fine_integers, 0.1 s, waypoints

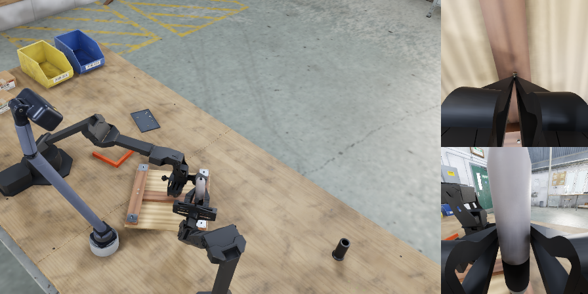R 311 -165 189, 86 51 0, 51 -86 1, 32. L 327 -32 33, 0 0 -100, 88 47 0, 2. Camera -453 -778 1339, 59 43 -69, 66 -74 10
31082,-16455,18876,-19228,-5456,-19242,3179,32665,-3241,3253,-16129,-26926,0,178

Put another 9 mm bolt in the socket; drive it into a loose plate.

31082,-16475,18768,-19207,-5496,-19259,2142,32715,-3314,3292,-16157,-26897,19,0
